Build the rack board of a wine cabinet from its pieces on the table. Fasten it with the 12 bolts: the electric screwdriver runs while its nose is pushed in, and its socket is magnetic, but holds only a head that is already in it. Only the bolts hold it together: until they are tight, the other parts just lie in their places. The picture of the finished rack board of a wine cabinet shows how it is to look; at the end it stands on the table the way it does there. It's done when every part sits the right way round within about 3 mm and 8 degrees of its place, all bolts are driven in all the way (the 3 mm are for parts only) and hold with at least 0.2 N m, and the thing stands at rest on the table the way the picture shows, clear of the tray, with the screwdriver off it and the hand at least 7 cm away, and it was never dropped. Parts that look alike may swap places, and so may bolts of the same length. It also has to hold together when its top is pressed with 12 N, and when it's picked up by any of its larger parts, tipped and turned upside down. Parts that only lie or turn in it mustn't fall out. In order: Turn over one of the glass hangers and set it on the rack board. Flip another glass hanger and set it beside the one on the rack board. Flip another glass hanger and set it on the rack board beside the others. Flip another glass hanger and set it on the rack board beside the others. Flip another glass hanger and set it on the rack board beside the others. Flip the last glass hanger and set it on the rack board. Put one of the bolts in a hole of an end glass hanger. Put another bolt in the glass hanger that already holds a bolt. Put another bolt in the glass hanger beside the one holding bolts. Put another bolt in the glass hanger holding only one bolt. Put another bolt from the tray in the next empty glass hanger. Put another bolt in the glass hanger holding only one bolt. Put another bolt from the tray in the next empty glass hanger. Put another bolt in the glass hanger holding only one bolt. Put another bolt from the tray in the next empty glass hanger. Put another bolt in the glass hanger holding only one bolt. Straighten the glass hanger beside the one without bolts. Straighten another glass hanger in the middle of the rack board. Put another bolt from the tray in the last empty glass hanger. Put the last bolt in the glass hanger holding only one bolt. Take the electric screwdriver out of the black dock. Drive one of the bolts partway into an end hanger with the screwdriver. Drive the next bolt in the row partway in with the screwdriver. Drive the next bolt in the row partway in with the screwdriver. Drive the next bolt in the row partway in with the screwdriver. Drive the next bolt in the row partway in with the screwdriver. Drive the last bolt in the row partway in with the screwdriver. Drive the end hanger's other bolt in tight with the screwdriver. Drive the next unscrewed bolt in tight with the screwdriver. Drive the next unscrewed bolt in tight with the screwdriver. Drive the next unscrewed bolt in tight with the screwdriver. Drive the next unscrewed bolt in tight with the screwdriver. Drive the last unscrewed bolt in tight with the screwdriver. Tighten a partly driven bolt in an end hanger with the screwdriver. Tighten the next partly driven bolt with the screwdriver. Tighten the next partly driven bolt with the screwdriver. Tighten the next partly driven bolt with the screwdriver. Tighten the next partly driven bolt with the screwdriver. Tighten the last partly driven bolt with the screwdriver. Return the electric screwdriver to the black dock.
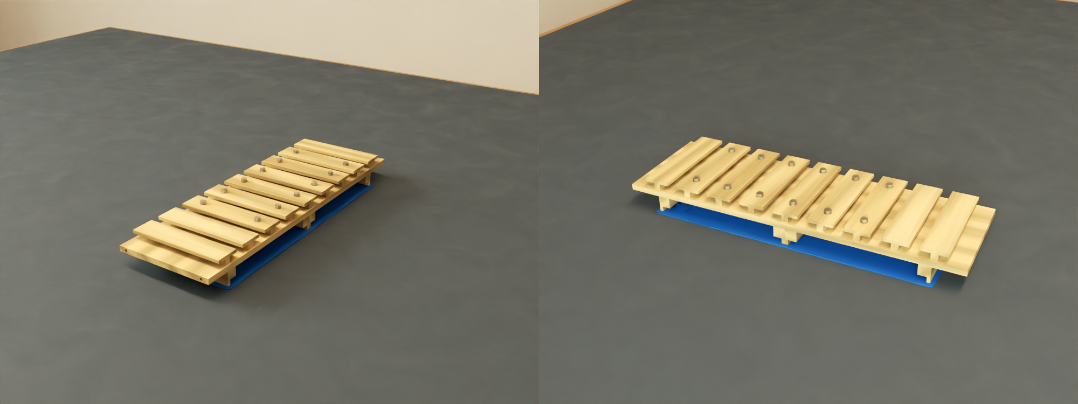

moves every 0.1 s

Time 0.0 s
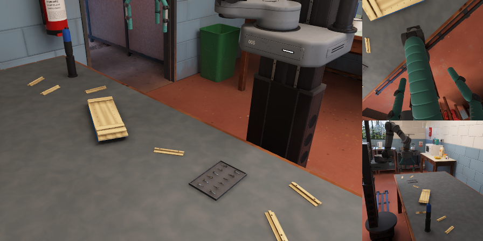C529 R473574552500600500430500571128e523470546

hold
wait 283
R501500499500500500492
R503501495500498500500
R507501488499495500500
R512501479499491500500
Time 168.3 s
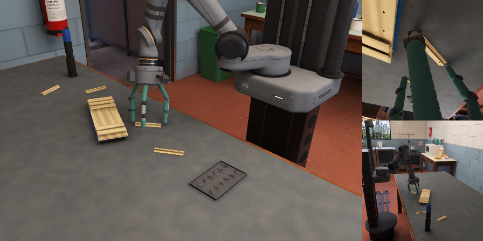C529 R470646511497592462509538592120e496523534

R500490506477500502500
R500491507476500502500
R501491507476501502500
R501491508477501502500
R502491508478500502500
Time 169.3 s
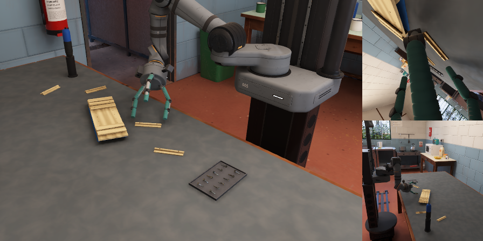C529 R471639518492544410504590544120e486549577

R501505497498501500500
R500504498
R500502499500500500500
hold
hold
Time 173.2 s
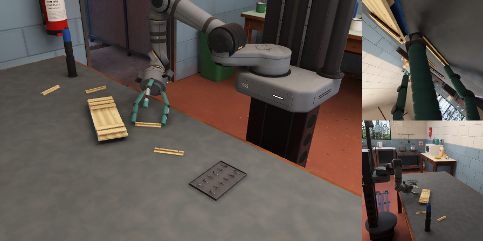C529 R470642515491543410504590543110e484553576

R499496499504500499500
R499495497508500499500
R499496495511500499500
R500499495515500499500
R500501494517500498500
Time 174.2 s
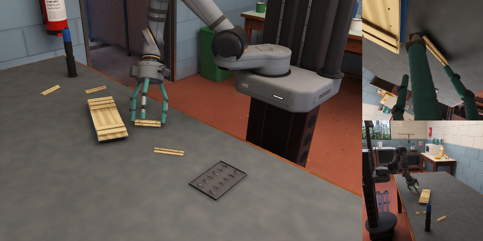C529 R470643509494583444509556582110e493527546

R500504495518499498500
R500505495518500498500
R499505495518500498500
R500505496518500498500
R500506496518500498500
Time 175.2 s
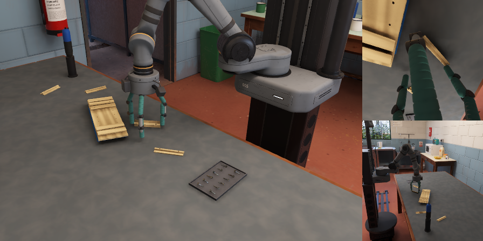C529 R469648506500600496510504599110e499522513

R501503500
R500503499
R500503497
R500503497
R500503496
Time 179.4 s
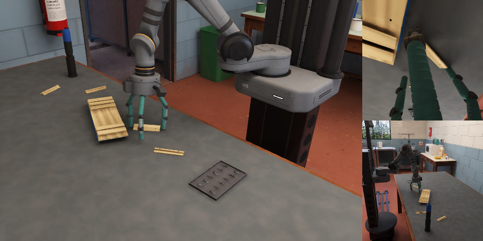C529 R469649503498599485510515598119e497523516

R499498499
R499497498499501499500
R500498498
R500499499
R500500500500500500489
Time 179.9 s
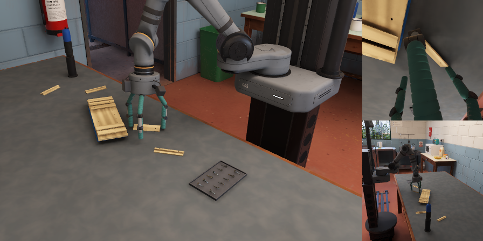C529 R469648502499599484512516598119e497523516

hold
hold
hold
hold
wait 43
R500498500
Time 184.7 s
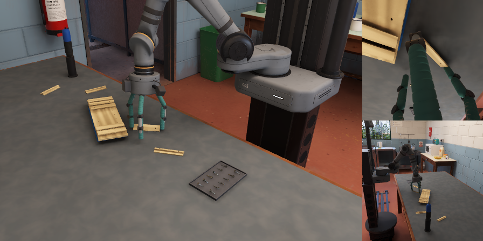C529 R469648502499599484512516598110e497523516

R500496500
R499493500
R498489501499500500500
R494485505497498501500
R487481509494495501500
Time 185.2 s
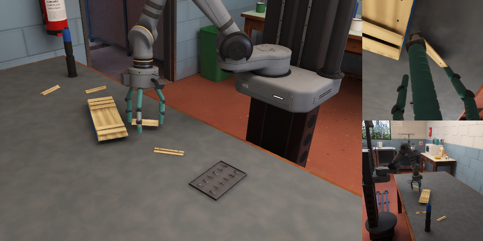C529 R467643504498598481509519598110e500520518

R479478514491493500500
R470477518487490500500
R464478521483488500500
R459478524481486499500
R459479524481486498500
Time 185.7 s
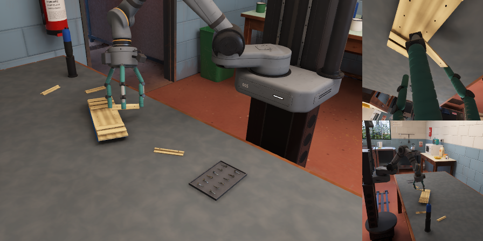C529 R452631513504591460492541591110e492524538

R462482522483488498500
R466484519484489498500
R472487516487491498500
R478490514489493498500
R482492512491494498500
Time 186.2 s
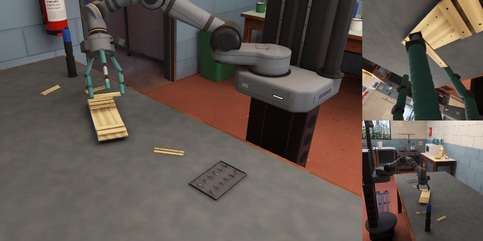C529 R435623523519578440478562575110e476546556

R486493510492496498500
R489495507494497499500
R493497504496498499500
hold
hold
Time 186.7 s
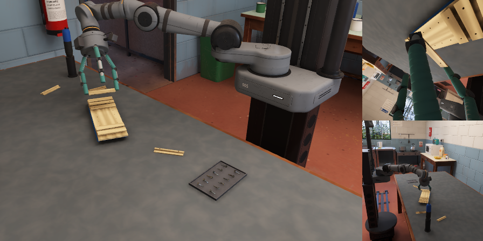C529 R430620527524572435476569568110e471566562

hold
hold
hold
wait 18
R500502500
R500507500
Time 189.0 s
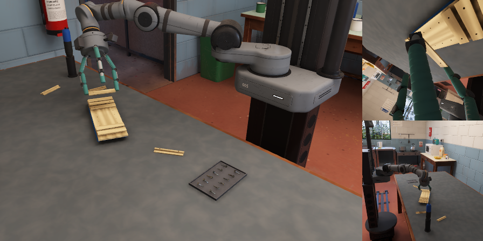C529 R430621527524572435476569568110e470566562

R500514501
R501522500
R501526500
R500527500
R499524501
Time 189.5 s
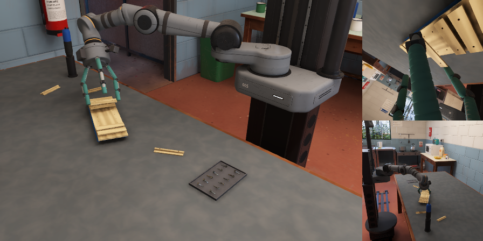C529 R431632527524572435476570568110e470569562

R499517502
R499511502
R500506501
R500504500
hold
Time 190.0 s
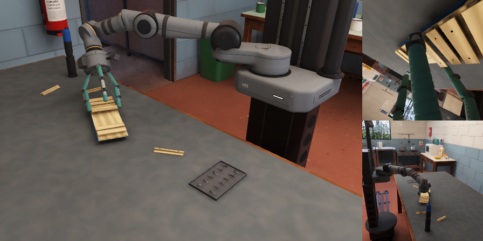C529 R431638527524572435476569568110e470573562

hold
hold
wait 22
R499501500501500501500
R499502500
R499502499501500501500
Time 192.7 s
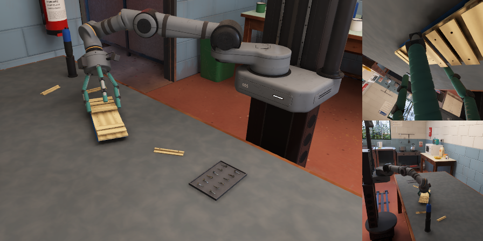C529 R431638527523573436475569568110e470572562

hold
hold
hold
hold
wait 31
R499500500500500499500
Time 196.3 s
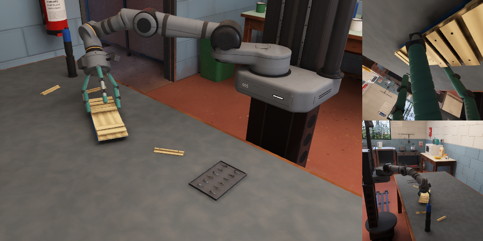C529 R430639527523573436475568569110e470571562

R499500500499500498500
hold
R500501500
hold
hold
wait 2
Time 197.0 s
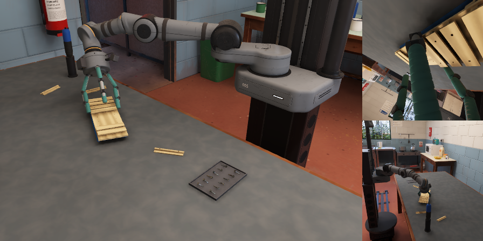C529 R430639527524572435476569568110e469576562

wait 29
R500500500501500500500
hold
hold
R501500500
hold
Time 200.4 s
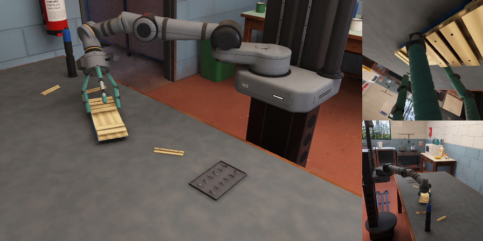C529 R430639527524573436476568569110e469575562

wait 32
R500501500
hold
hold
hold
hold
hold
hold
hold
hold
hold
hold
hold
hold
hold
hold
hold
hold
R500500500500500500507
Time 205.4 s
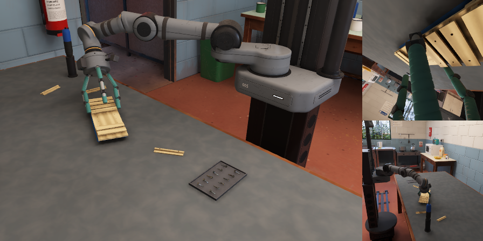C529 R430639527524573436476568569110e469575562

hold
hold
hold
hold
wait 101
R500499500
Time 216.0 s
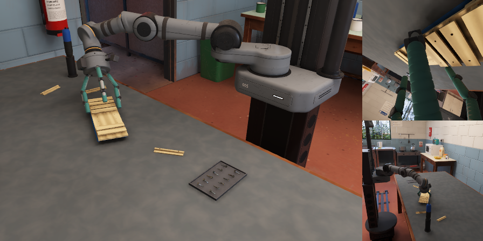C529 R430639527524573436476568569117e469575562

R500497500
R500494500501499500500
R500491501502498500500
R499488500505497502503
R498487500508495504500
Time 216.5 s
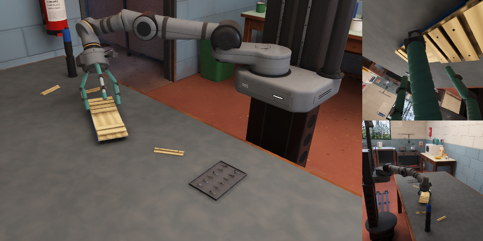C529 R430635527525576439474566571117e469572561

R498487498512492505500
R497491498516490507500
R496493498517488509500
R496493497517484510500
R495493498515480510500
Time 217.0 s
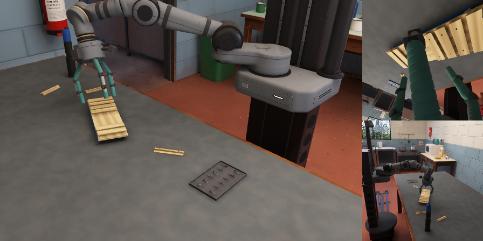C529 R428630527522592467451540577120e471557548

R495494496512475510500
R495495497509473509500e504492479
R497495498507474508500
R497496499505478506500
R497496499503485504500
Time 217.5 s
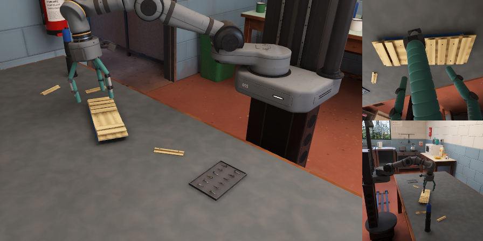C529 R426627525516598491416518551120e473551537

R498498499502491503500
hold
hold
hold
hold
R500500500
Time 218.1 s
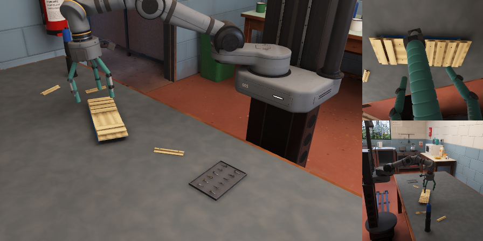C529 R425627525514599494412515544120e474550536

hold
B501494500
B501485500
B500473500
B500463499
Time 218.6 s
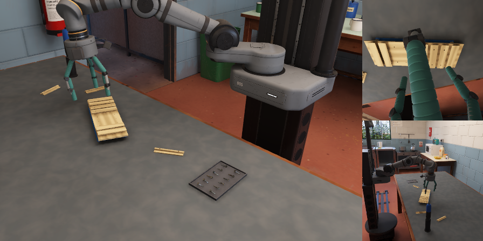C529 R420627531514599494411515544120e470550540

B501454499
B501446500
B501440500
B502436499
B502433499
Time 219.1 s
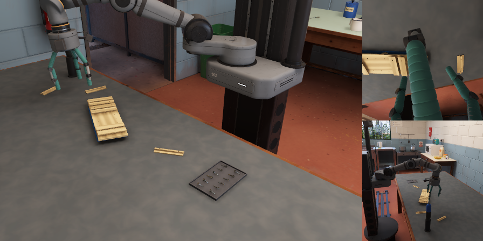C529 R398627553514599494412515544120e449550561

B501432500
B501434500
B501437499
B501442499
B502448499
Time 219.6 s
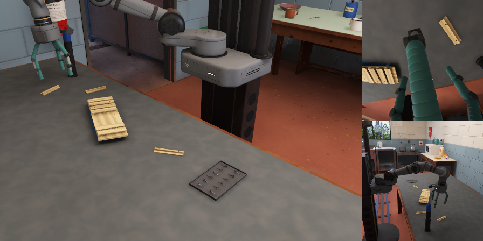C529 R374627578514599494412515545120e424550586

B501456500
B500466500
R501499499500500500500 B501476500
B501486500
hold
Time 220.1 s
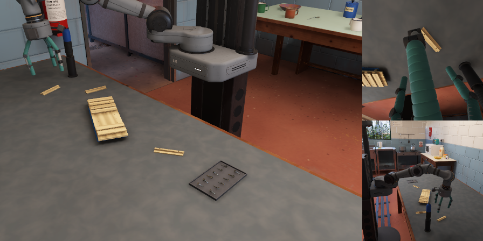C529 R363627587514599493412516544120e412550598

hold
hold
hold
hold
hold
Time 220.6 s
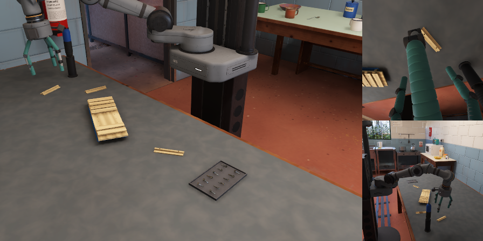C529 R364627587514599493412515545120e412550598

hold
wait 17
R500501500
R501507499
R502515499
R504526499
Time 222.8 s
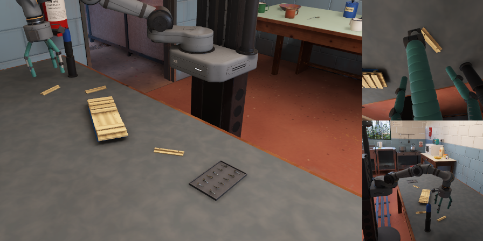C529 R364630587514599494412515545120e412551598

R504534499
R502532500
R500525500
R500516500
R500508501
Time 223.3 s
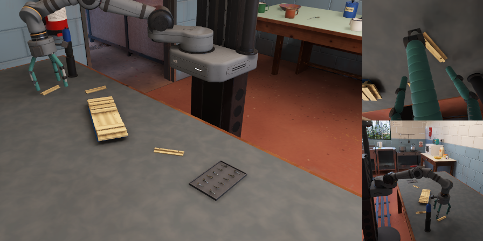C529 R365644587515599494412516544120e411555599

hold
hold
hold
hold
R500501500
hold
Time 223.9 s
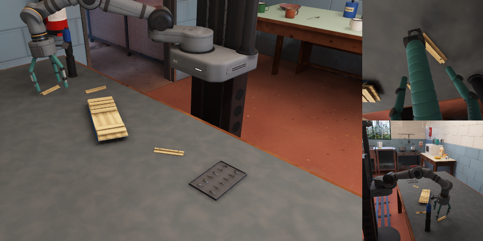C529 R365645587514599494412515545120e411555599

hold
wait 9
R500503500499499500500
R500506500
R500508501
R500508501
